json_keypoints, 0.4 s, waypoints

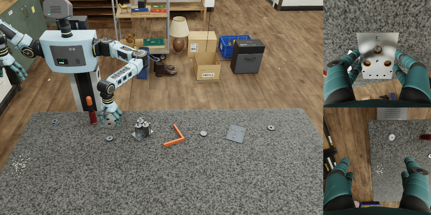R 389 -223 381, 0 0 -100, 0 100 0, 112, tips 19 -66 131, 19 66 131, -19 66 131, -19 -66 131. L 508 292 166, 0 0 -100, -29 -96 0, 69, tips 19 43 131, 19 -42 132, -19 -42 132, -19 43 132. Base. Camera 1597 554 1146, -77 1 -63, 2 100 0
{"right": {"points": [389.2, -223.0, 500.6, 388.7, -288.4, 380.3, 388.9, -156.7, 380.8], "thumb": [18.6, -65.8, 131.2], "index": [18.6, 65.7, 131.2], "middle": [-18.6, 65.7, 131.2], "ring": [-18.6, -65.7, 131.2]}, "left": {"points": [507.4, 292.5, 286.0, 495.1, 249.9, 166.0, 520.8, 334.6, 166.0], "thumb": [18.6, 42.8, 131.4], "index": [18.6, -41.9, 132.2], "middle": [-18.6, -41.6, 132.0], "ring": [-18.6, 43.2, 132.2]}, "base": [0.0, 0.0, 0.000]}

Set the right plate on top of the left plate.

{"right": {"points": [388.9, -222.6, 500.9, 388.4, -288.0, 380.7, 388.7, -156.3, 381.2]}, "left": {"points": [454.7, 443.1, 291.7, 427.4, 418.1, 171.8, 481.1, 468.3, 171.6], "thumb": [18.6, 19.9, 128.4], "index": [18.6, -4.4, 123.3], "middle": [-18.6, -4.1, 123.1], "ring": [-18.6, 6.3, 125.1]}, "base": [0.0, 0.1, 0.000]}
